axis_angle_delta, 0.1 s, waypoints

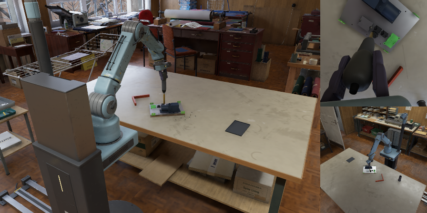R 627 17 979, -3 -25 -97, -100 9 1, 34. Base. Camera -697 -812 1543, 75 49 -44, 53 -85 -2

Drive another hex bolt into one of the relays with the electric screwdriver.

position: 0.0 0.0 0.0; rotation: -0.47 -0.86 0.18 0.4; gripper: 2.0
base: 0.0 0.0 0.0
